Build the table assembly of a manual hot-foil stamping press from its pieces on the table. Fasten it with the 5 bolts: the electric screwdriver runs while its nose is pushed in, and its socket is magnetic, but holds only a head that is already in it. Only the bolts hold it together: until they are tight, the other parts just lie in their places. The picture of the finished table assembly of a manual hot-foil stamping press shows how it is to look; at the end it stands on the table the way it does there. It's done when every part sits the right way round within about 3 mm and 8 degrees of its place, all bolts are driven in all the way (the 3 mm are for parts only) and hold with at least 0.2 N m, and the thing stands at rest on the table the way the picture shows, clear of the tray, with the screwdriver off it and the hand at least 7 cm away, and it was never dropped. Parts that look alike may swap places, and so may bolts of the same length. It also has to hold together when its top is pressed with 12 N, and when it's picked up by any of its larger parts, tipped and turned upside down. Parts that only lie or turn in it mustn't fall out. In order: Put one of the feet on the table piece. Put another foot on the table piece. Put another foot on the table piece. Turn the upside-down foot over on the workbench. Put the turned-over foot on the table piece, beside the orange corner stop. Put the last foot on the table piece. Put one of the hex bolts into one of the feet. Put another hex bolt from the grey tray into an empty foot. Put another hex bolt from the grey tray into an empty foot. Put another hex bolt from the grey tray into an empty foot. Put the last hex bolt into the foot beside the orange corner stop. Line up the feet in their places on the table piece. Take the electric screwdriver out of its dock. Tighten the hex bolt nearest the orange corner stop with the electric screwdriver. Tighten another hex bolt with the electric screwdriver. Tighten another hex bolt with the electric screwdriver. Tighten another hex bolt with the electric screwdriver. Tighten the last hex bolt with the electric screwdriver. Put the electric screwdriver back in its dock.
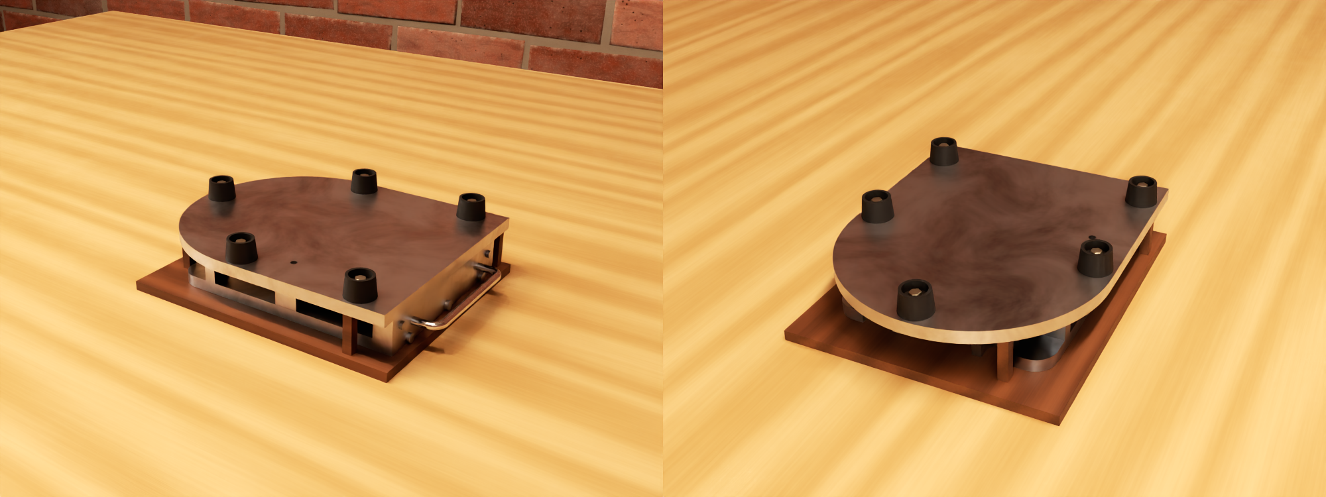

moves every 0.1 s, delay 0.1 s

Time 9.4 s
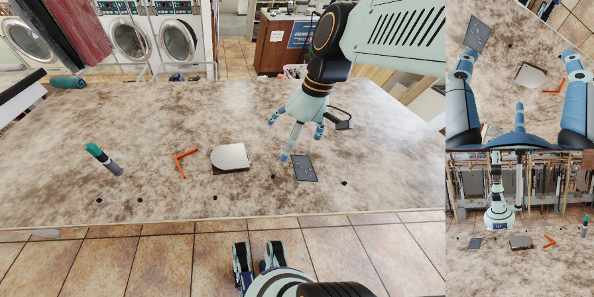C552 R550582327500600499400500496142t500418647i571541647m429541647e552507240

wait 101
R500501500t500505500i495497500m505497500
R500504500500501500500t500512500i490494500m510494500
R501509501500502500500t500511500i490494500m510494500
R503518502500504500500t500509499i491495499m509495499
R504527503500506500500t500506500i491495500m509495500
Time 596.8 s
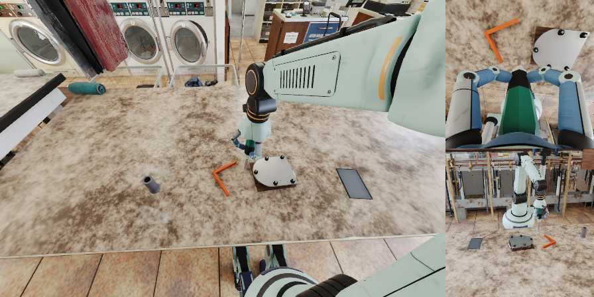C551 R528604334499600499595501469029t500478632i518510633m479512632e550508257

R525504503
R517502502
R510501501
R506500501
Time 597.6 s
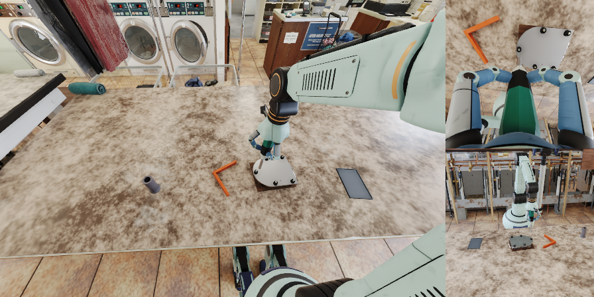C551 R539607336500600499595500469029t500478632i518510633m479512632e551508257

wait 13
R500501501
R499505503
R498511506501500500500
R498515508502500500500
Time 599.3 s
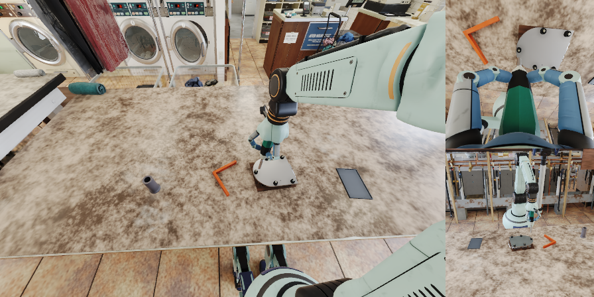C551 R539608337500600499595500469029t500478632i518510633m479512632e551509259

R498514507
R498510505
R499506502501500500500
R499503502
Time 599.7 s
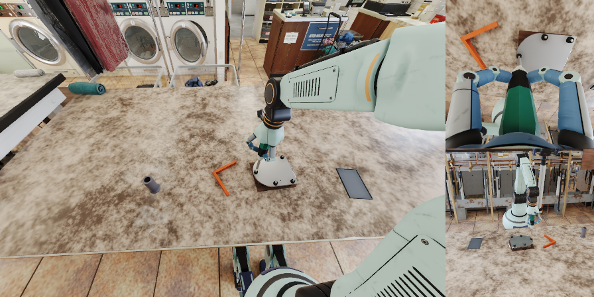C551 R538614339500600501595500469029t500477632i518510633m479512632e550510263

hold
hold
hold
hold
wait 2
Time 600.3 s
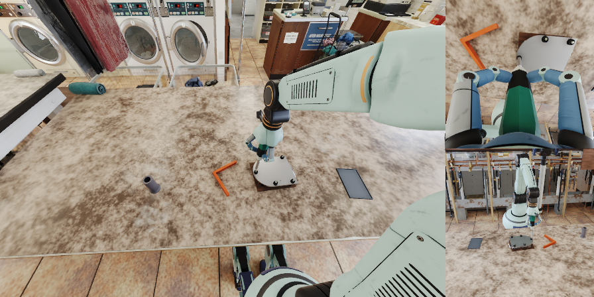C551 R538615340500600502595501469029t500478632i518510633m479512632e550510263

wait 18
R500500499
R500502497
R500503496
R500503496
R500502498
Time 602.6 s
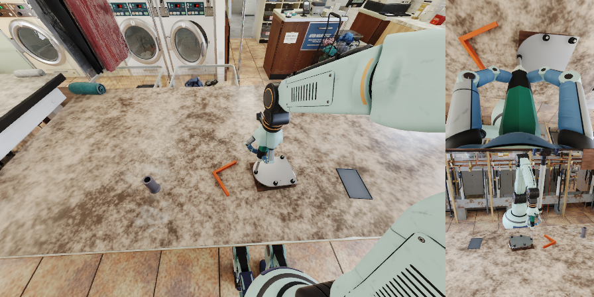C551 R538616338500600502595501469029t500478632i518510633m479512632e550510263

R500501499m524487481
R500501499
R500501500
R500501500
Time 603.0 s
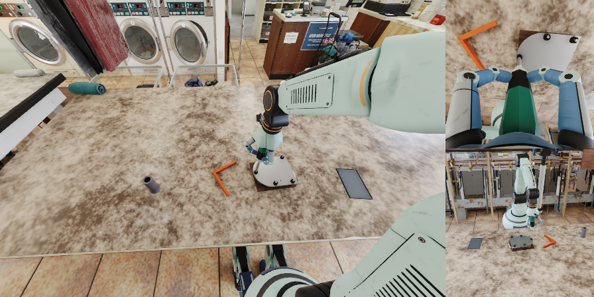C551 R538617338500600502595501469029t500478632i518510633m480512632e550510263

R500502500
R500502499
R500502499i474487478m524486481
R500502499500500500500
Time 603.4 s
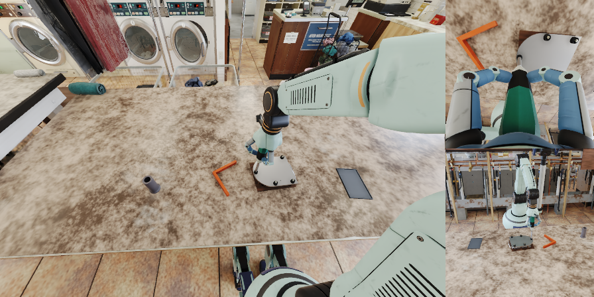C551 R538618338500600502595501469029t500478632i519510633m480512632e550510263

hold
R500502500
hold
hold
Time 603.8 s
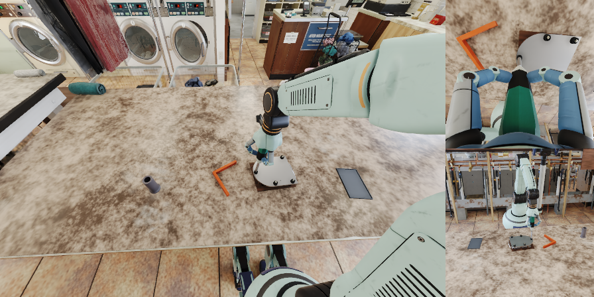C551 R538618338500600503595501469029t500478632i518510633m479512632e550510263

hold
hold
hold
hold
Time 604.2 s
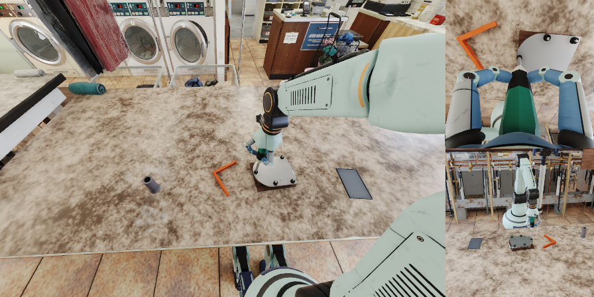C551 R538618338500600502595501469029t500478632i518510633m479512632e550510263

hold
R500502499
R500503499
hold
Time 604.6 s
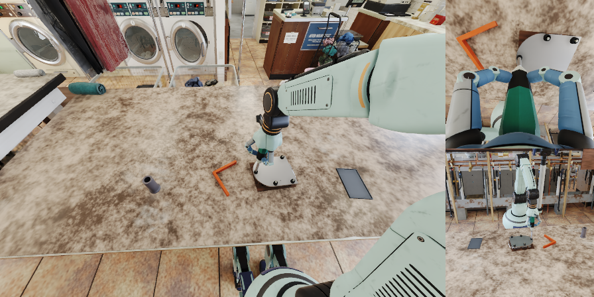C551 R538618338500600503595501469029t500478632i518510633m480512632e550510263

hold
hold
hold
hold
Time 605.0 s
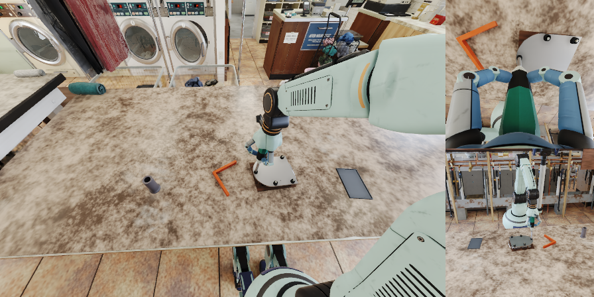C551 R538618338500600503595501469029t500478632i518510633m479512632e550510263

hold
hold
hold
hold
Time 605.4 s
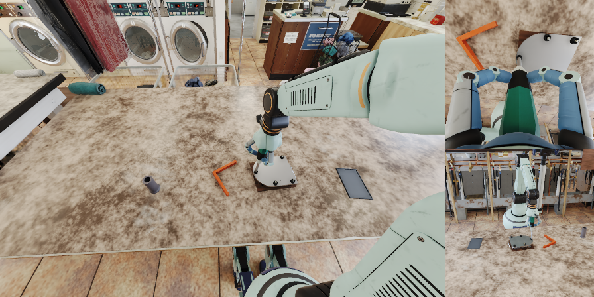C551 R538618338500600503595501469029t500478632i518510633m479512632e550510263

hold
hold
hold
R501502499
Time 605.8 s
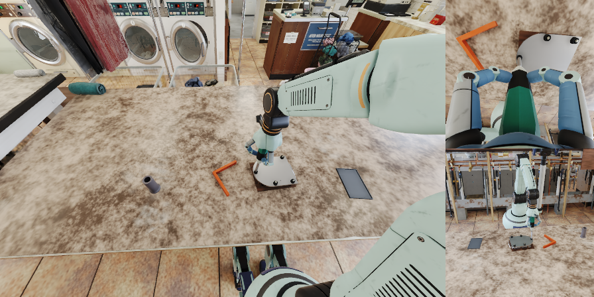C551 R538618338500600503595501469029t500478632i518510633m479512632e550510263

hold
hold
hold
hold
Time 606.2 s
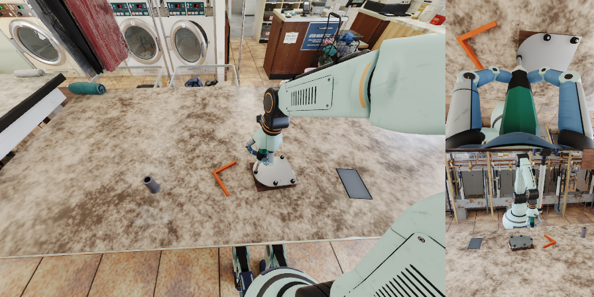C551 R538618338500600503595501469029t500478632i518511633m479512632e550510263

R500503499
hold
hold
R500502500
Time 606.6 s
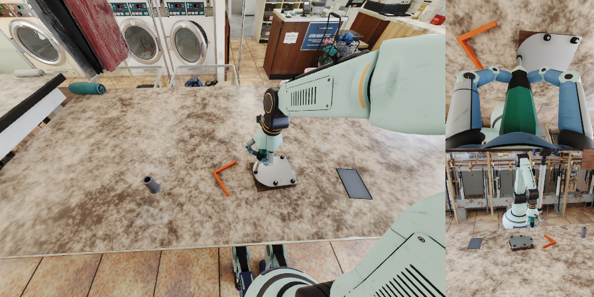C551 R538618338500600503595501469029t500478632i518511633m479512632e550510263

Rm525487481
R499503499
R499502499i474486478
R500502499
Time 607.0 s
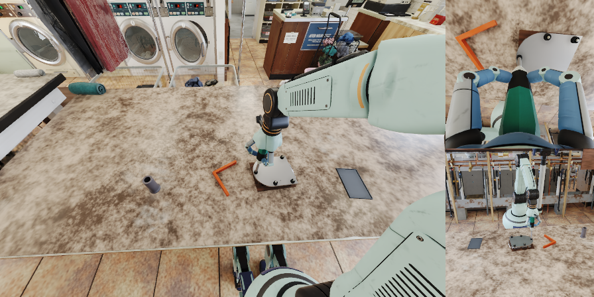C551 R538619338500600502595501469029t500478632i518511633m479512632e550510263

Ri474486478
R501502500
Rm524487481
R500501501
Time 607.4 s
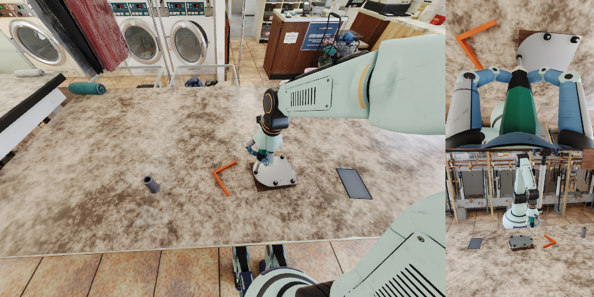C551 R538619338500600502595501469029t500478632i518511633m479512632e550510263

hold
R499502500
hold
hold
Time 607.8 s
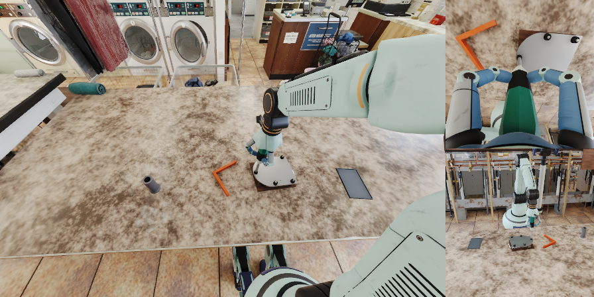C551 R538619338500600502595501469029t500478632i518511633m479512632e550510263

hold
hold
hold
hold
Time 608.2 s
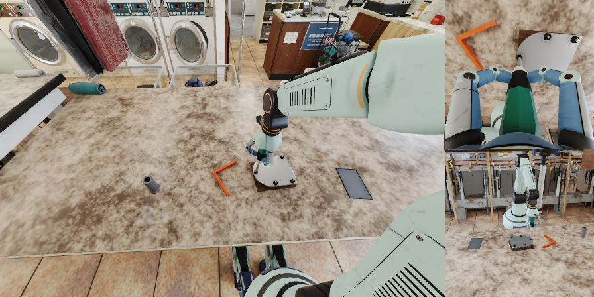C551 R538619338500600502595501469029t500478632i518511633m479512632e550510263

hold
hold
R500503500
hold
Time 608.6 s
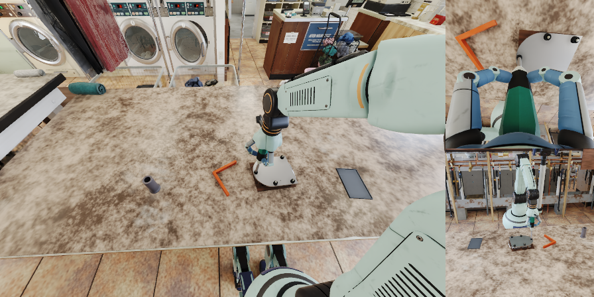C551 R538619338500600502595501469029t500478632i518511633m479512632e550510263

hold
hold
hold
hold
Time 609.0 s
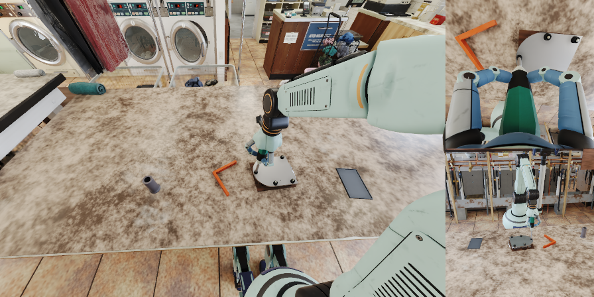C551 R538619338500600502595501469029t500478632i518511633m479512632e550510263

hold
hold
hold
hold
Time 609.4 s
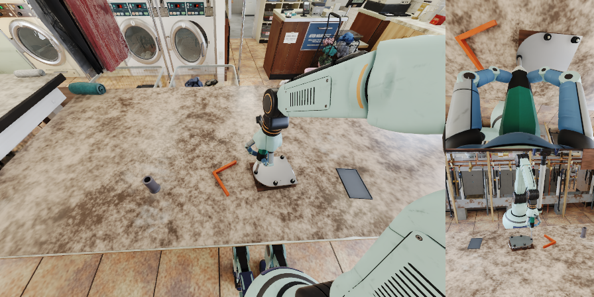C551 R538619338500600502595501469029t500478632i518511633m479512632e550510263

hold
hold
hold
R499503500
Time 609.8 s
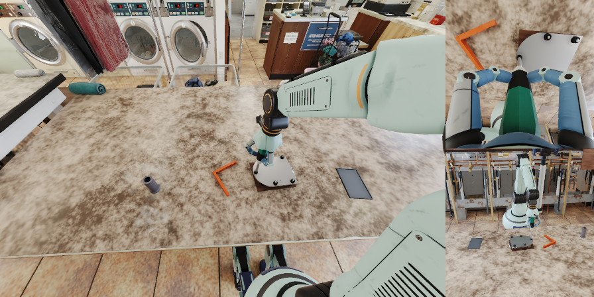C551 R538619338500600502595501469029t500478632i518511633m479512632e550510263

R499506500
R499509500
R499510499
R500512499i475486479m524487482
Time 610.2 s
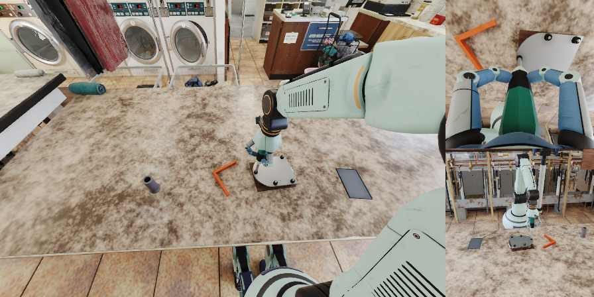C551 R538620338500600502595501469029t500478632i519511632m480512632e550510264

R500515500t500518488i475485478m524486480
R500516501
hold
Rm524486482
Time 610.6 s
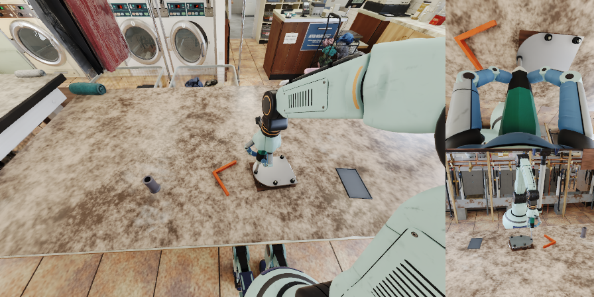C551 R538620339500600502595501469029t500478631i519511631m479512631e550511265

hold
hold
hold
hold
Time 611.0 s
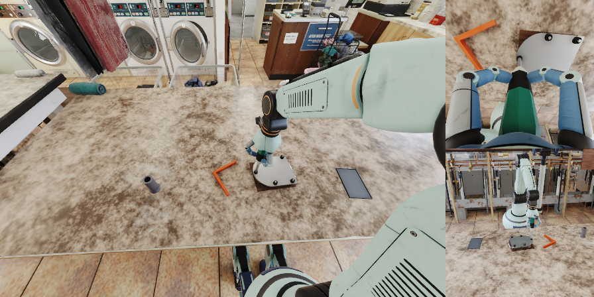C551 R538620338500600502595501469029t500478631i519511631m479512631e550511265

hold
hold
hold
hold
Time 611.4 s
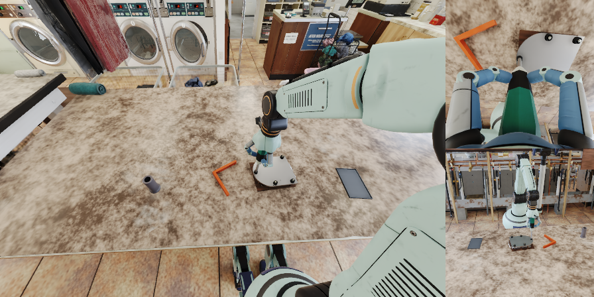C551 R538621338500600502595501469029t500478631i519511631m479512631e550511265

hold
hold
hold
hold
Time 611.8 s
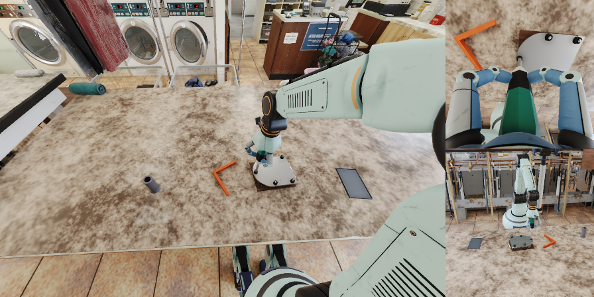C551 R538621338500600502595501469029t500478631i519511631m479512631e550511265

hold
hold
hold
hold
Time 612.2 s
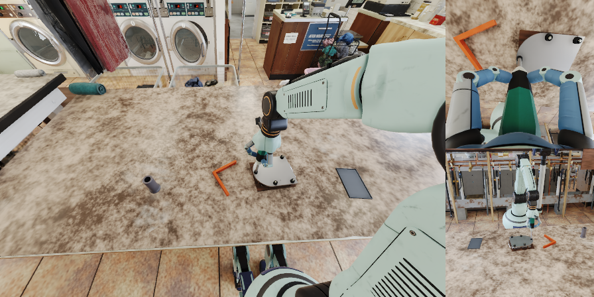C551 R538621338500600502595501469029t500478631i519511631m479512631e550511265

hold
hold
hold
hold
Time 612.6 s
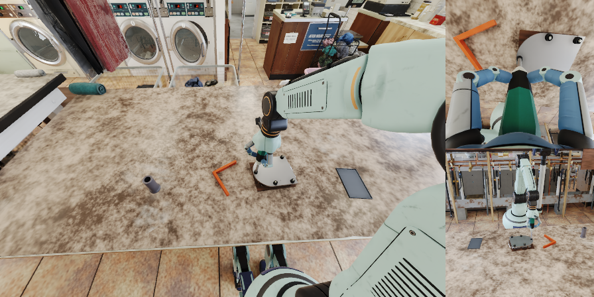C551 R538621338500600502595501469029t500478631i519510631m480513631e550511265

Rt500518489
hold
hold
R500512500500500500500
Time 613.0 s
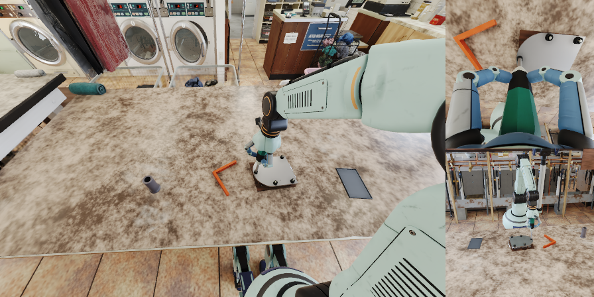C551 R538621338500600502595501469029t500478631i519510631m480513631e550511265

hold
hold
hold
hold
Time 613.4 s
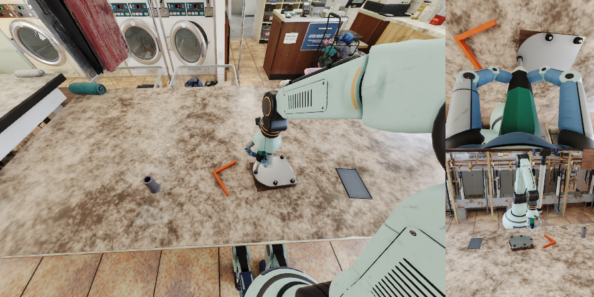C551 R538621338500600502595501469029t500478631i519510631m480513631e550511265

R500511500
R500506500
R500499500
R500491500
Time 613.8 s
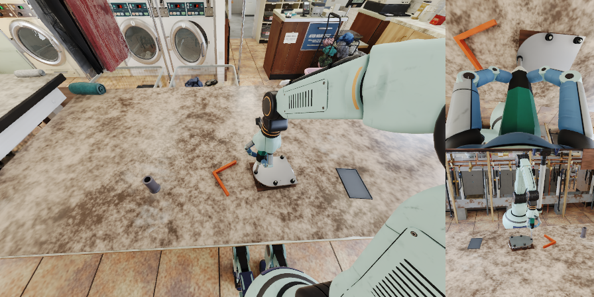C551 R538620338500600502595501469029t500478632i519510632m480513631e550511264

R500483500t500518488m523485481
R500485500
R500493500
hold
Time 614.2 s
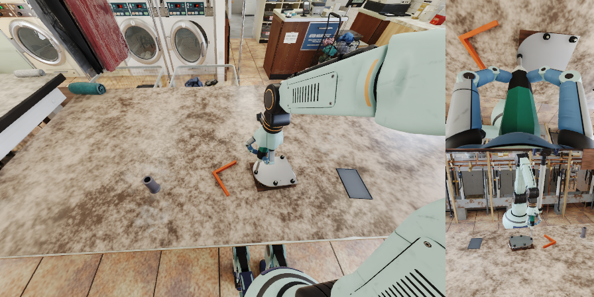C551 R538616338500600502595501469029t500477632i519510632m480512632e550510262

R500499500
hold
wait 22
Rm524486480
hold
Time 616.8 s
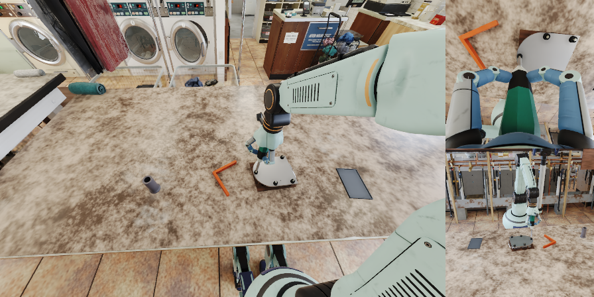C551 R538616338500600502595501469029t500477632i519510632m480512632e550510262

hold
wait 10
Rm523485480
hold
hold
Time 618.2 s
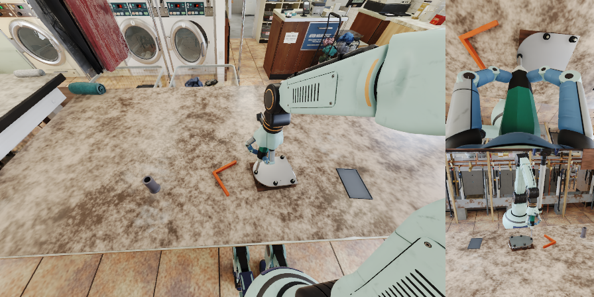C551 R538616338500600502595501469029t500477632i519510632m480512632e550510262

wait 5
R500499501500498500500
R501498501500496500500
R502498502500492500500
R503499504500488500500
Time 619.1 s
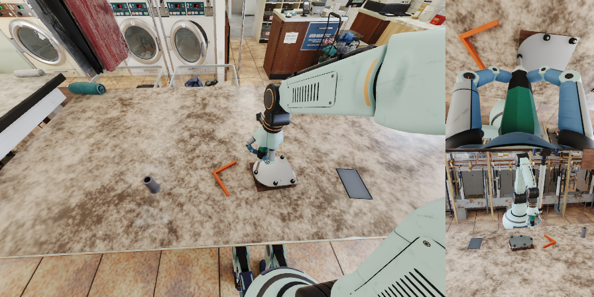C551 R538616338500600502596501473029t500477632i519510632m480512632e550510262

R504499505500485500500
R504498506500483500500
R504497506500482500500
R505497505500482500500
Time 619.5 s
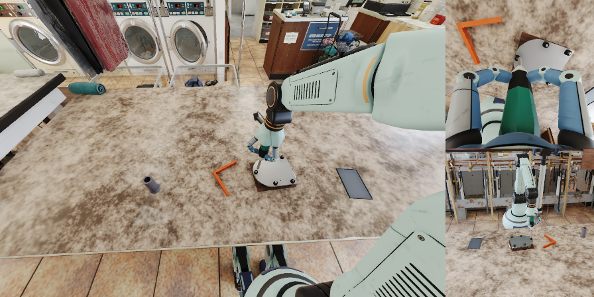C551 R540615340499600502600501497029t500477632i519510632m480512632e550510264

R505498505500482500500
R504498505500482499500
R504498505500482499500
R505498505500481500500
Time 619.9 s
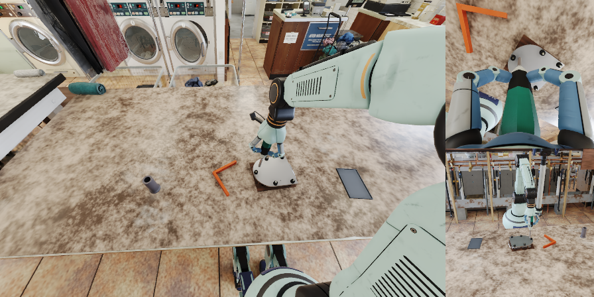C551 R542615343499600501597501524029t500477632i519510632m480512632e550511265

R505497506500482500500
R504497506500482500500
R504498505499482500500
R504498505499482500500
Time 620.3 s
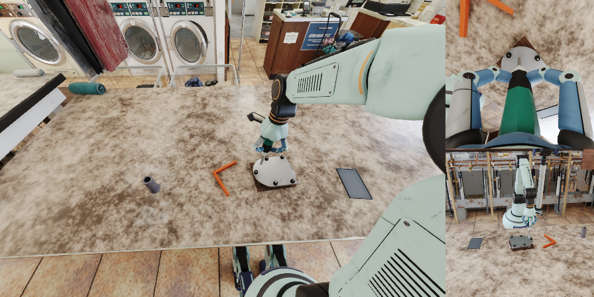C551 R544614345498600501587501550029t500477632i519510632m480512632e551512267

R504498506500482500500
R504498505501482500500
R505497505500481500500
R505497506500482500500
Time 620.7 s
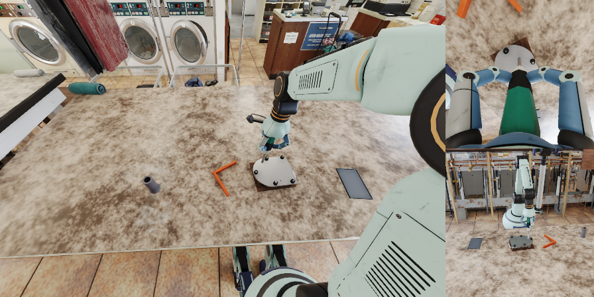C551 R545614347498600500570501572029t500477632i519510632m480512632e551513269

R504498506500482500500m524486480
R504498505500482500500
R504497505500482501500
R504497506500482501500
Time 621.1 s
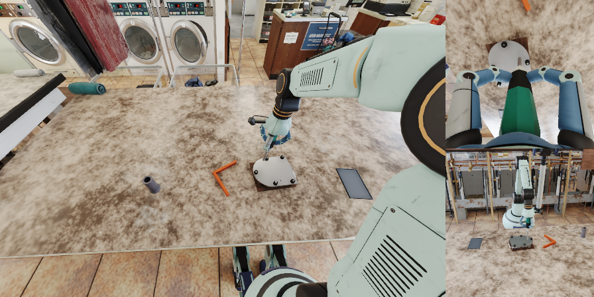C551 R547613350498600499548502588029t500477632i519510632m480512632e551513271

R504498505500485500500
R504499504501487500500
R504501505501491500500
R506502507500493500500
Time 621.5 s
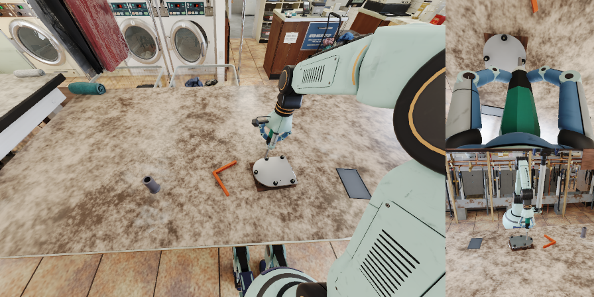C551 R549613352497600499527501596029t500477632i519510632m481512632e552514273

R506503508
R505503508500499500500
R504502505
R503500503
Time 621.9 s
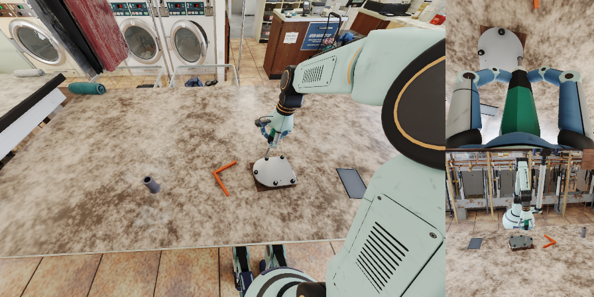C551 R551615355497600499523502597029t500477632i519510632m481512632e552516276

hold
hold
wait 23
R501500500
R503501500
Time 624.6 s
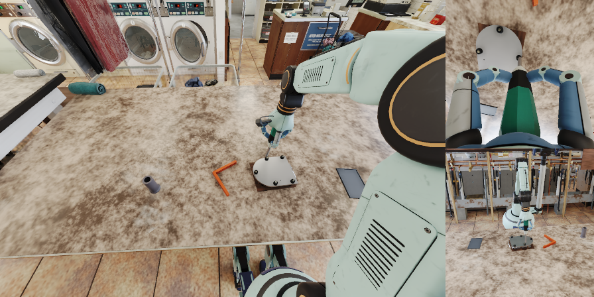C551 R552615356497600499523502597029t500477632i519510632m481512632e552516277

R504502501499500500500
R504502501
R503503501499500501500
R501502500
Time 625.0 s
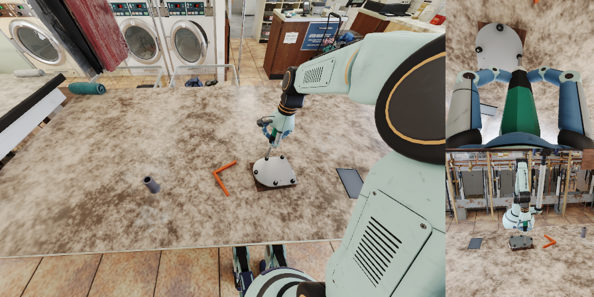C551 R553616356497600498523503597029t500477632i519510632m481512632e553517278

R500501500
R500501499
R500502499i474486479
R500502500
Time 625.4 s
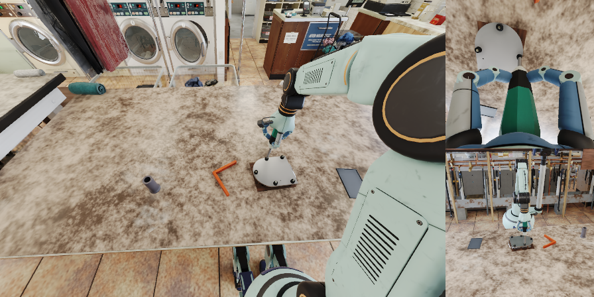C551 R554617356496600497523503597029t500477632i519510632m481512632e553517279

R500502500
R500503500
R500503500
hold
